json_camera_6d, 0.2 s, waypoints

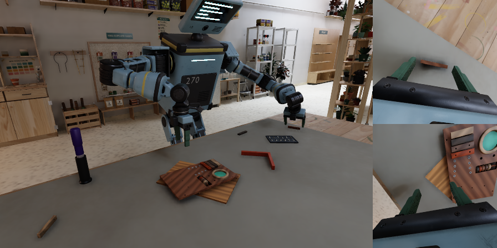R -18 71 904, 3 95 32, 50 26 -83, 70. L 685 0 1326, 33 68 65, 80 16 -58, 88. Base. Camera 472, -3 -95 -31
{"right": {"position": [-0.018, 0.071, 0.904], "rotation": [0.868, -0.186, 0.460, 0.495, 0.260, -0.829], "gripper": 0.070}, "left": {"position": [0.685, 0.000, 1.326], "rotation": [0.499, -0.714, 0.491, 0.800, 0.161, -0.578], "gripper": 0.088}, "base": [0.000, 0.000, 0.000]}

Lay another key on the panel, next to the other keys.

{"right": {"position": [-0.018, 0.071, 0.904], "rotation": [0.868, -0.187, 0.460, 0.495, 0.258, -0.830], "gripper": 0.070}, "left": {"position": [0.684, 0.001, 1.324], "rotation": [0.463, -0.782, 0.417, 0.800, 0.166, -0.576], "gripper": 0.088}, "base": [0.000, 0.000, 0.000]}
